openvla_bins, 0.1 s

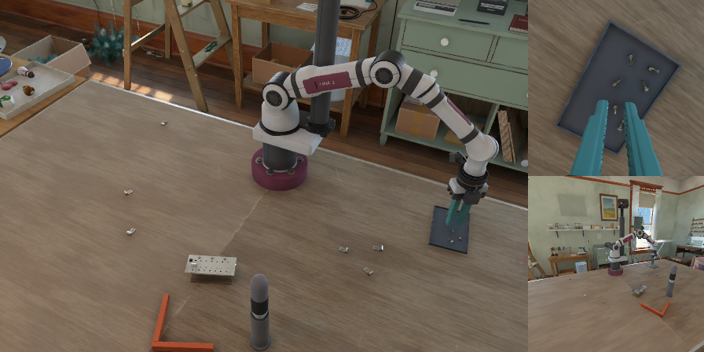R 503 118 1242, 1 75 66, 100 -5 5, 17. Camera 1718, -1 -75 -67

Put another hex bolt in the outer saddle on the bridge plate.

128 130 129 128 128 128 77
